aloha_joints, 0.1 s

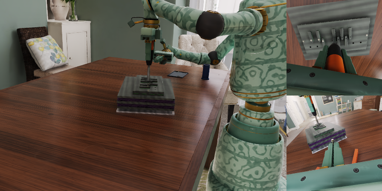R joints 44 11 -32 79 119 -69 -53, 558 48 118, 9 99 -11, 100 -9 -1, 2. L joints 93 70 -70 104 135 -127 79, 478 394 198, 0 0 -100, 0 -100 0, 30. Torso joints 240. Base. Camera 107 1447 391, 33 -89 -31, -93 -36 4
[1.629, 1.223, -1.225, 1.820, 2.361, -2.225, 1.381, 0.27, 0.774, 0.188, -0.555, 1.375, 2.076, -1.200, -0.928, 0.01, 0.240, 0.000, 0.000, 0.000]

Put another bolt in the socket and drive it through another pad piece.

[1.619, 1.223, -1.225, 1.821, 2.348, -2.215, 1.374, 0.00, 0.776, 0.187, -0.557, 1.373, 2.076, -1.200, -0.926, 0.00, 0.240, 0.000, 0.000, 0.000]
